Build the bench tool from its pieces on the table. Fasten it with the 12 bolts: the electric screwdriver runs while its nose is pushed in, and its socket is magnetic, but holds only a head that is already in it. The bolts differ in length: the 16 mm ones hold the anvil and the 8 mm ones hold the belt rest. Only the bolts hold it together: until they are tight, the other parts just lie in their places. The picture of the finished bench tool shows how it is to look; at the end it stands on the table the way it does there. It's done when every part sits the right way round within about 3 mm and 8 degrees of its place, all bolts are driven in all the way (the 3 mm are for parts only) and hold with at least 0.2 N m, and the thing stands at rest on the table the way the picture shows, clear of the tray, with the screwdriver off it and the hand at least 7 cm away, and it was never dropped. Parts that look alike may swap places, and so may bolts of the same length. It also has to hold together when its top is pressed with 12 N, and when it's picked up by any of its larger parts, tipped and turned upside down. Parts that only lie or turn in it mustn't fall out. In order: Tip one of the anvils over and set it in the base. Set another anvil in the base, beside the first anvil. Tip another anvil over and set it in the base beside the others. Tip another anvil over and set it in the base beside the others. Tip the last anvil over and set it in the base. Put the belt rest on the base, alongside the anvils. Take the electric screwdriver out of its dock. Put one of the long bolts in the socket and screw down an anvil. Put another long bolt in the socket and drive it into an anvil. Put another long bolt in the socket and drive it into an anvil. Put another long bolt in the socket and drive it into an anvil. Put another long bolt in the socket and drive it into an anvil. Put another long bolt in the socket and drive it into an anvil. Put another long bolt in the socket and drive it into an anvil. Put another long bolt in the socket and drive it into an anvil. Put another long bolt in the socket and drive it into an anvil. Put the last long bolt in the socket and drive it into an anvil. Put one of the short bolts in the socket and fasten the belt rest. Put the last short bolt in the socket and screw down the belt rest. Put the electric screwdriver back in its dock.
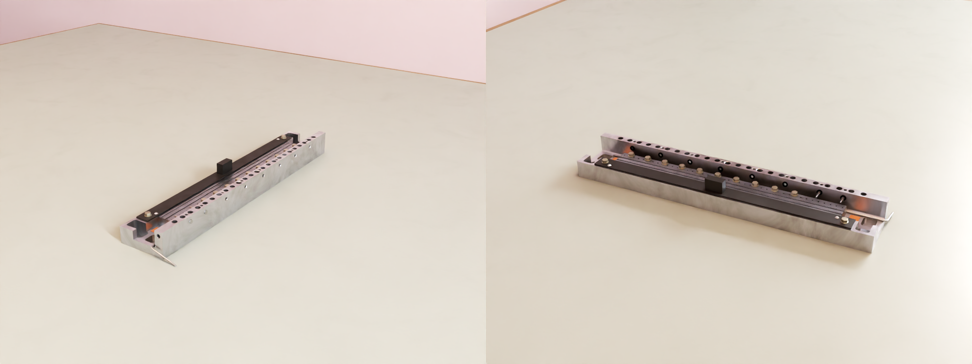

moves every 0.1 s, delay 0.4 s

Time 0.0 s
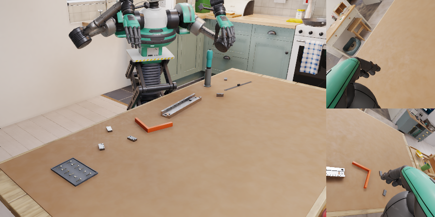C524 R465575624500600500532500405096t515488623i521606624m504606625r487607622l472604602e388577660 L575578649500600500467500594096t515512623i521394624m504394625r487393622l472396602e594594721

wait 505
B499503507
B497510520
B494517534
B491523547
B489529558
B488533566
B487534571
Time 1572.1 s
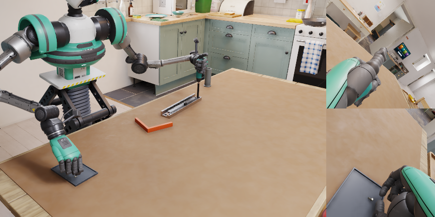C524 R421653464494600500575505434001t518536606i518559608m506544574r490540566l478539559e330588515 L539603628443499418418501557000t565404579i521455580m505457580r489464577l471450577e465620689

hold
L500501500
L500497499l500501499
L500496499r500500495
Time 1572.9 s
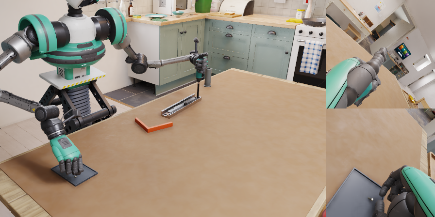C524 R421653464494600500575505434001t518536606i518559608m506544574r490540566l478539559e330588515 L539602628443499418418500557000t565404579i521455580m505457581r489464577l471450577e465620689

hold
hold
hold
hold
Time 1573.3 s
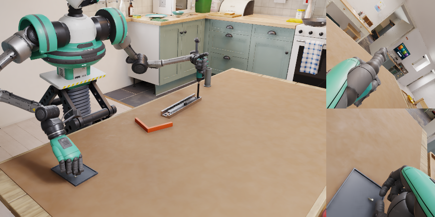C524 R422653464494600500575505434001t518536606i518559608m506544574r490540566l478539559e330588515 L539602628443498418418500557000t565404579i521455580m505457580r489464577l471451577e465620689

hold
hold
hold
hold
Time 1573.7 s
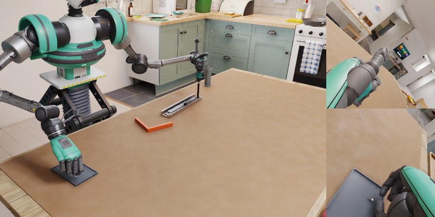C524 R422653464494600500575505434001t518536606i518559608m506544574r490540566l478539559e330588515 L539602628443498418418500557000t565404579i521455580m505457580r489464577l471451577e465620689

hold
hold
hold
hold
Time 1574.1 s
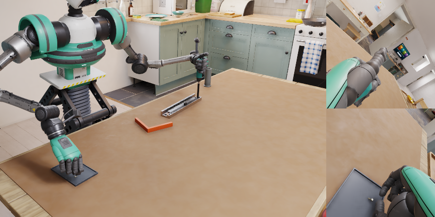C524 R422653464494600500575505434001t518536606i518559608m506544574r490540566l478539559e330588515 L539602628443498418418500557000t565404579i521455580m505457580r489464577l471451577e465620689

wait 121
L499495500
L499480501
L499465502
L499469501
L499482500
L500492500500500500500
hold
hold
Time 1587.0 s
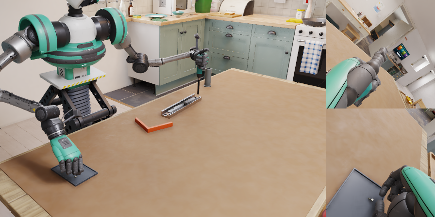C524 R422653464494600500575505434001t518536606i518559608m506544574r490540566l478539559e330588515 L539592629443498418418501557000t565404579i521455580m505457580r489464577l471451577e467618691

hold
hold
hold
hold
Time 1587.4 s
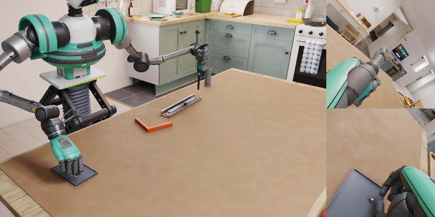C524 R422653464494600500575505434001t518536606i518559608m506544574r490540566l478539559e330588515 L539590628443497418418500557000t565404579i521455580m505457580r489464577l471451577e467618691

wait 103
R500501501
R501503502
R502504503500499500500
R502504503
R502504502
R502504502500499500500
R502503502
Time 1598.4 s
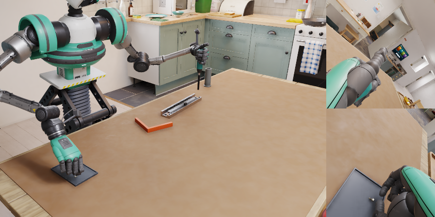C524 R422654465494600500576505435001t518536606i518559608m506544574r490540566l478539559e331588515 L539590628443497418418500557000t565404579i521455580m505457580r489464577l471451577e467618691

R502504502
R501504501
R500504501
R500504500
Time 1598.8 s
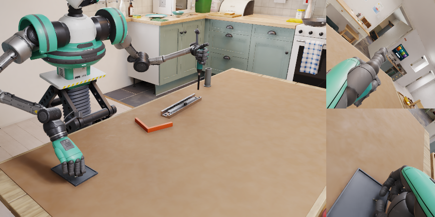C524 R423656465494600500576505436001t518536606i518559608m506544574r490540566l478539559e331589515 L539590628443497418418500557000t565404579i521455580m505457580r489464577l471451577e467618691

R500504500
R500503500
R500502500
R500502500
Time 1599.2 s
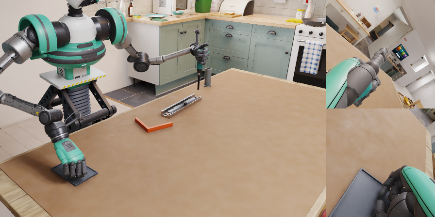C524 R424658466494600500576505436001t518536606i518559608m506544574r490540566l478539559e332591515 L539590628443497418418500557000t565404579i521455580m505457580r489464577l471451577e467618691

R500503500
R499503500
R500500500
R499499500
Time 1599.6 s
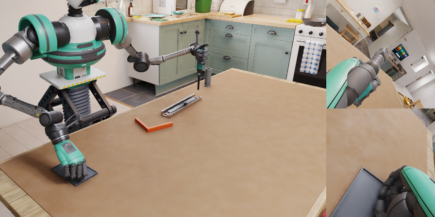C524 R424659466494600500576505436001t518536606i518559608m506544574r490540566l478539559e332591515 L539590628443497418418500557000t565404579i521455580m505457580r489464577l471451577e467618691

hold
R499500500
hold
hold
hold
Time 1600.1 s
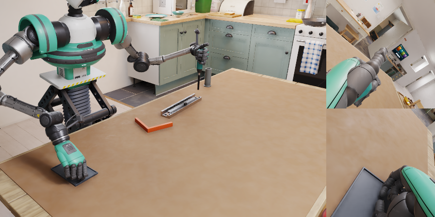C524 R424660466494600500576505436001t518536606i518559608m506544574r490540566l478539559e332591515 L539590629443497418418500557000t565404579i521455580m505457580r489464577l471451577e467618691

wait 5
Ri500499499
hold
Rt500504500i501495500
hold
Ri500496500
Rt500503500i500496500
R499501500t500503500
Rt500504500i500499500
Rt500501498i500498498m500500499
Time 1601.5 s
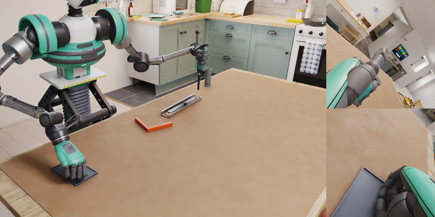C524 R424660466494600500576505436000t518539606i519554608m506544574r490540566l478539559e332591515 L539590629443497418418500557000t565404579i521455580m505457580r489464577l471451577e467618691

Ri501497498m500500497r500500497l501501498
Rt500502498i501495498
Ri501496499m500500497r500500497l501500497
Rm500500497r500500497l500500498
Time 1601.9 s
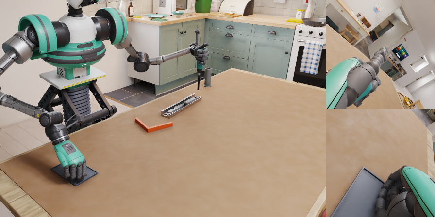C524 R424660466494600500576505436000t518540606i519553608m506544574r490540566l478539559e332591515 L539590629443497418418500557000t565404579i521455580m505457580r489464577l471451577e467618691

Rm500500497l500500498
Rm500500497r500501498l500501498
hold
R500500500t501503499m500500498r500501499
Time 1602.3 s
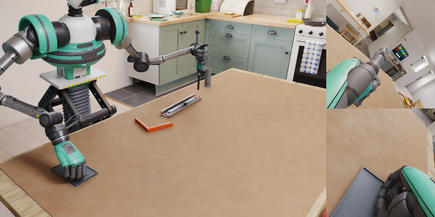C524 R424660466494600500576505436000t517540606i520552608m506544570r490540562l479540556e332591515 L539590629443497418418500557000t565404579i521455580m505457580r489464577l471451577e467618691

Rr500501499l500500499
hold
hold
hold
Re500515508
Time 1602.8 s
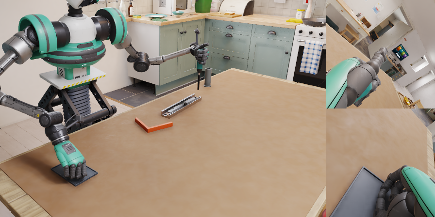C524 R424660466494600500576505436000t518540606i520552608m506544567r490541560l479541554e332591515 L539590629443497418418500557000t565404579i521455580m505457580r489464577l471451577e467618691

hold
Ri500497498
hold
hold
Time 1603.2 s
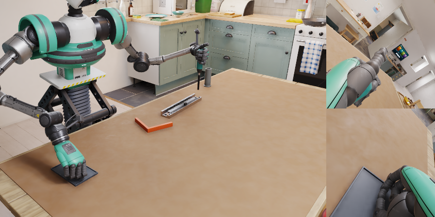C524 R424660466494600500577505436000t518540606i520552608m506544566r490542559l478541553e332594517 L539590629443497418418500557000t565404579i521455580m505457580r489464577l471451577e467618691

hold
hold
hold
hold
